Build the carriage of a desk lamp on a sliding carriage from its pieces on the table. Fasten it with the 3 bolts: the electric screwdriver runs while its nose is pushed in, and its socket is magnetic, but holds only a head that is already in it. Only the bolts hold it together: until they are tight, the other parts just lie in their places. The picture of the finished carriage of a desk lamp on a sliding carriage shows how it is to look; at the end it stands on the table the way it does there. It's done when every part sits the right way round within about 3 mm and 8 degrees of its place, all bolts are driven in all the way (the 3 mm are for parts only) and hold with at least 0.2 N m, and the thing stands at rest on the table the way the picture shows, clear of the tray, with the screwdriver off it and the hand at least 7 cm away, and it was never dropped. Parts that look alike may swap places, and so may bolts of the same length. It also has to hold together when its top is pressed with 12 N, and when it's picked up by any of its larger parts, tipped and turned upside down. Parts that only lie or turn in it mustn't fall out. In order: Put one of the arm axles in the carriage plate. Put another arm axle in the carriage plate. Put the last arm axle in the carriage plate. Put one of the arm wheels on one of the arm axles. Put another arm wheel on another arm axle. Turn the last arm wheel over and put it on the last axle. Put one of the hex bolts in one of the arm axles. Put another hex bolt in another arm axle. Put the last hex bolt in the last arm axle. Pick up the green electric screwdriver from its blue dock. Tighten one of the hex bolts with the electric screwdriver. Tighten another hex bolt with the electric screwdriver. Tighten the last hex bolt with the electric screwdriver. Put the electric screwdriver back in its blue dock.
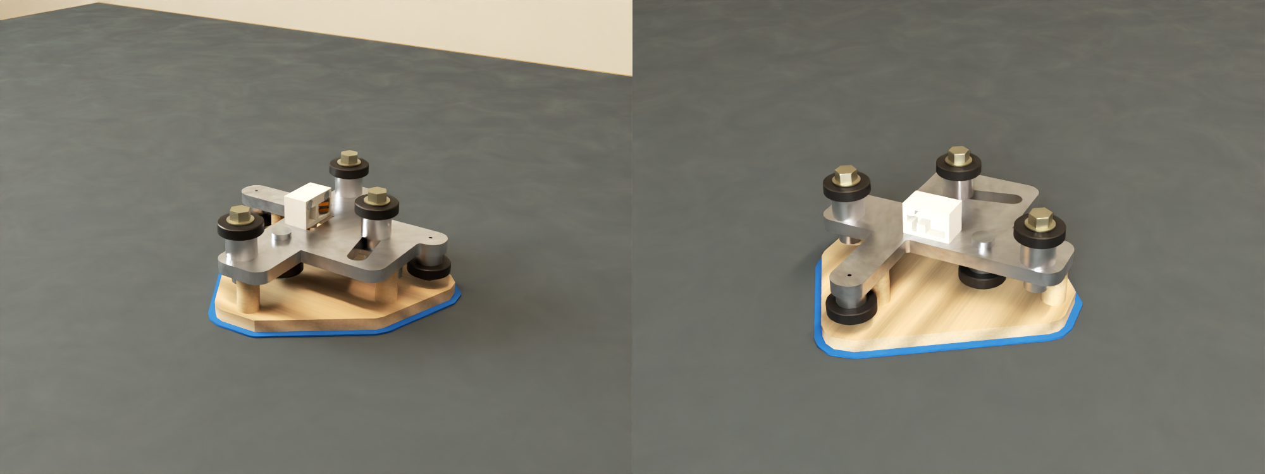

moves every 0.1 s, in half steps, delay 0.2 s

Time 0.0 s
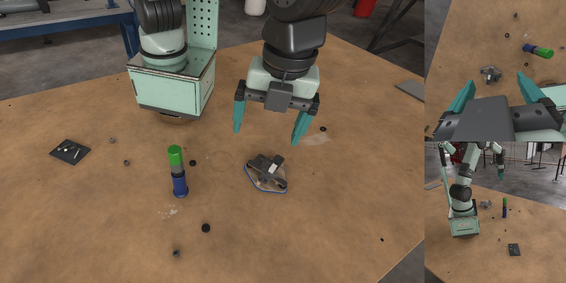C548 R525575320500600500404500528094e488485385

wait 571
R495506496
R488512493
R475526484500498500500
R465540474500496500460
R452558467500494500460
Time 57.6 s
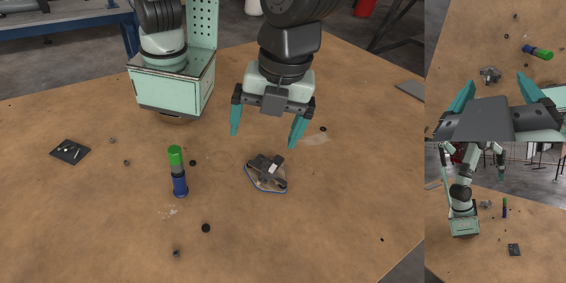C548 R523578318500600500404500527094e487486384

R445572464500494500460
R441580461500494500460
R443580463500494500461
R440580463499494502500
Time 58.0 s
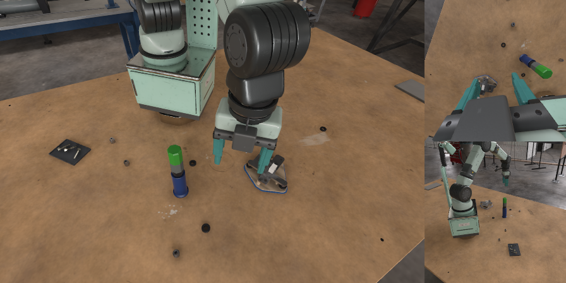C548 R511593311500600500403500523057e484492375

R441580461497494500500
R445582464498494499500
R446586465500496500500
R451586466500496500500
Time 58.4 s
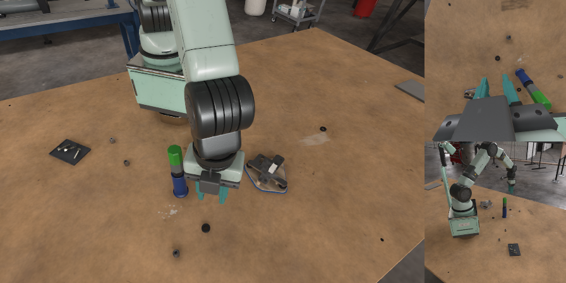C548 R499610303500600500402500519032e480501364

R452586467499494502500
R456588469497494500500
R456590469498496499500
R459582472500496500500
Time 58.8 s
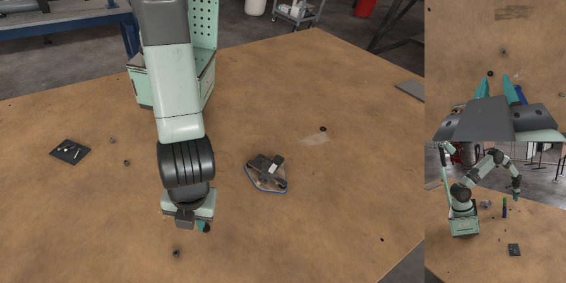C548 R488629296500600499401500515032e476515354

R464572475
R476552482498498499500
R483534490
R494514495
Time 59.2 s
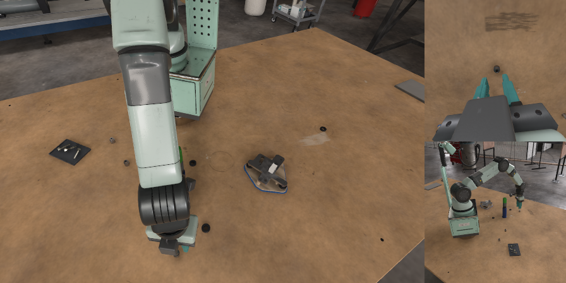C548 R481645290500600500401500513032e471528347

hold
hold
R500500500
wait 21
R501504498
R502510497
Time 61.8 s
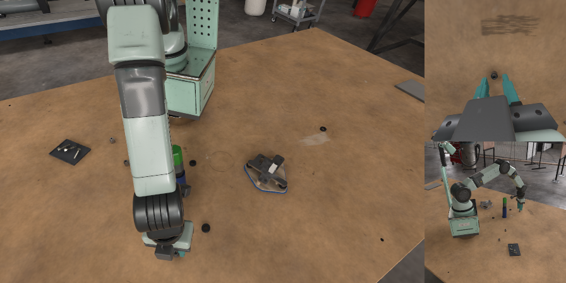C548 R480647290500600499401500513032e471530346

R502518497
R501526498499500502500
R503526500
R503522500
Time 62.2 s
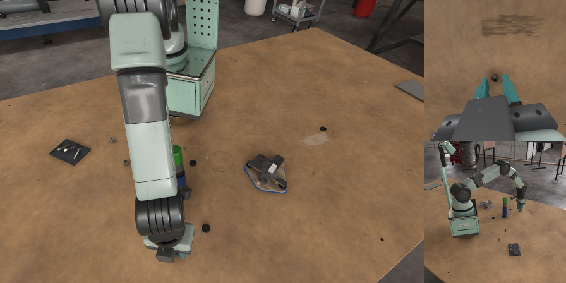C548 R480650289500600499401500513032e471533345

R500514500
hold
R500502500
R500500500500500500468
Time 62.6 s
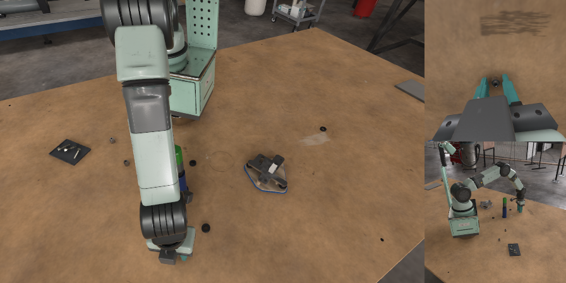C548 R480654289500600499401500513032e472535345

R500500500
hold
hold
hold
hold
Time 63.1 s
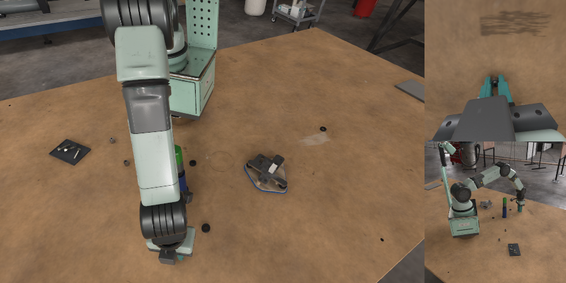C548 R480654289500600499401500513016e472535345

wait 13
R502496501
R503492502
R511480508500498500500
R523470520500496500500
R541464535500494500500
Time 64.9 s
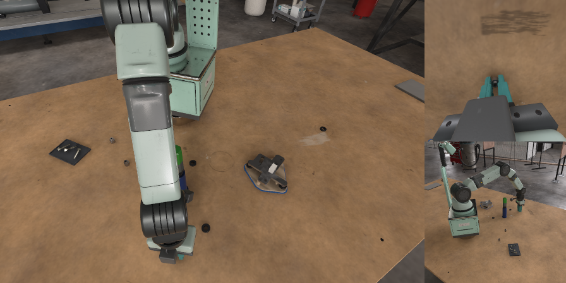C548 R482651291500600498401500512016e472533346

R559460549500490500500
R574460555502488501500
R577464557503488500500
R579472559501490498500
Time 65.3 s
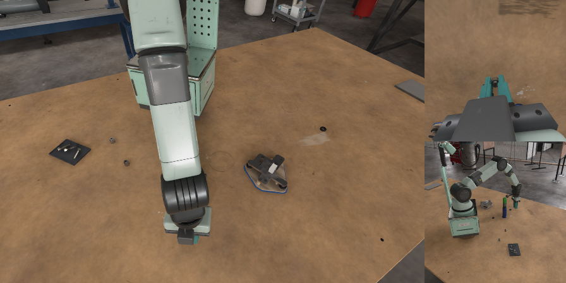C548 R494643300499600498400500505016e480522351

R582476564500488500500
R584484568500488500500
R581490568500488500500
R577496565502488501500
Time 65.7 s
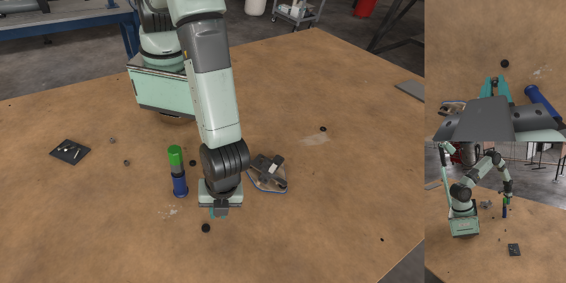C548 R513638315500600498400500496016e491514359

R581502563501488498500
R584508565501488498500
R585512566500488500500
R574516558500488500500
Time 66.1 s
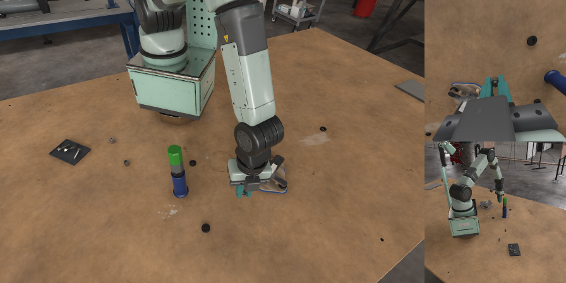C548 R529638327500600499401500488016e502512365

R563518549500490500500
R547516537500492500500
R530512523
R516506512501498498500
